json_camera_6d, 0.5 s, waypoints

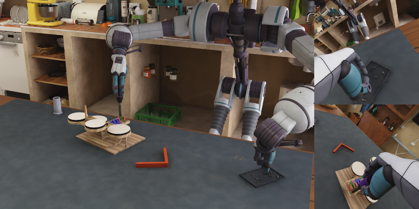R -176 -65 1738, -5 94 35, -10 34 -93, 24, tips 22 36 153, 34 79 154, 9 82 154. L 411 257 1422, 3 92 39, -3 39 -92, 0, tips 24 -45 133, 27 -72 136, 9 -54 93. Base. Camera 1547, 0 -93 -37
{"right": {"position": [-0.176, -0.065, 1.738], "rotation": [0.993, 0.084, -0.079, -0.103, 0.342, -0.934], "gripper": 0.024, "thumb": [0.022, 0.036, 0.153], "index": [0.034, 0.079, 0.154], "middle": [0.009, 0.082, 0.154]}, "left": {"position": [0.411, 0.257, 1.422], "rotation": [0.999, -0.017, -0.044, -0.033, 0.391, -0.920], "gripper": 0.000, "thumb": [0.024, -0.045, 0.133], "index": [0.027, -0.072, 0.136], "middle": [0.009, -0.054, 0.093]}, "base": [0.000, 0.000, 0.000]}

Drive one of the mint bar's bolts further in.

{"right": {"position": [-0.174, -0.066, 1.741], "rotation": [0.993, 0.085, -0.079, -0.103, 0.341, -0.935], "gripper": 0.009, "thumb": [0.023, 0.060, 0.145], "index": [0.032, 0.072, 0.152], "middle": [0.008, 0.067, 0.148]}, "left": {"position": [0.411, 0.257, 1.422], "rotation": [0.999, -0.017, -0.043, -0.033, 0.391, -0.920], "gripper": 0.000, "thumb": [0.024, -0.045, 0.133], "index": [0.027, -0.072, 0.135], "middle": [0.009, -0.055, 0.092]}, "base": [0.000, 0.000, 0.000]}
